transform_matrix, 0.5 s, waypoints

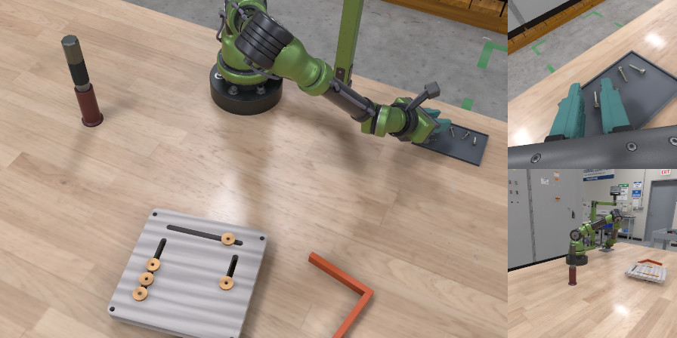R -61 435 42, -74 48 -47, 54 84 0, 22. Camera 917 466 957, -57 -28 -77, -44 90 1
matrix: -0.397 0.542 -0.741 -0.061 0.255 0.840 0.478 0.435 0.881 0.001 -0.472 0.042; gripper: 0.022

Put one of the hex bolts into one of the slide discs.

matrix: -0.395 0.543 -0.741 -0.062 0.253 0.840 0.480 0.436 0.883 0.002 -0.469 0.038; gripper: 0.015
